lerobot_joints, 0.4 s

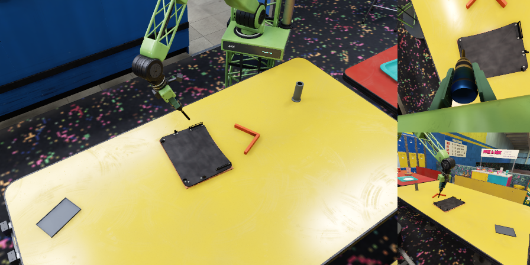R joints 13 43 90 13 67 -157, 841 -134 980, -28 28 -92, 70 72 1, 36. Torso joints 630. Base. Camera 1821 346 1971, -63 -25 -73, -33 94 -3
{"j1.pos": 13.4, "j2.pos": 43.0, "j3.pos": 90.3, "j4.pos": 12.9, "j5.pos": 67.2, "j6.pos": -156.5, "grip.pos": 35, "t1.pos": 630.1, "forward.pos": 0.0, "left.pos": 0.0, "turn_left.pos": 0.0}

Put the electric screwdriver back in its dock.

{"j1.pos": 13.4, "j2.pos": 42.4, "j3.pos": 90.0, "j4.pos": 12.9, "j5.pos": 68.1, "j6.pos": -156.4, "grip.pos": 25, "t1.pos": 630.1, "forward.pos": 0.1, "left.pos": 0.0, "turn_left.pos": 0.0}
